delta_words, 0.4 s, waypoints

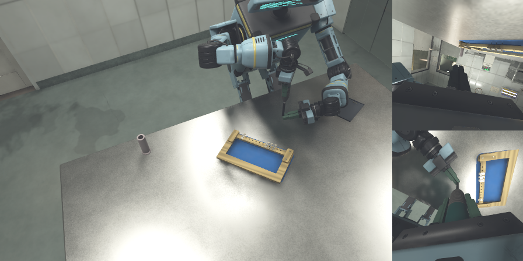R 276 935 1006, 1 100 -1, -40 0 -91, 36. L 287 1099 1005, -97 23 2, -2 0 -100, 2. Base. Camera 1197, -9 75 66, 99 12 0

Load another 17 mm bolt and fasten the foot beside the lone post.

R up 2 tipaway 0 close 36 L down 1 tipaway 0 open 15 B500500500
